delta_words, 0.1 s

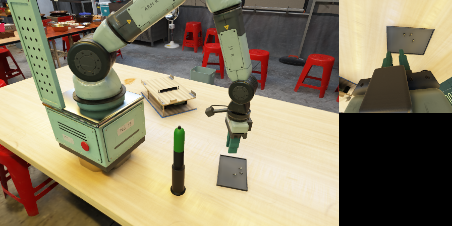R 209 503 610, -1 100 3, -1 3 -100, 22. Camera 579, 0 51 86, 100 1 0

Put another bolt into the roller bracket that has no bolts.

R right 1 down 11 near 30 tipnear 1 cw 9
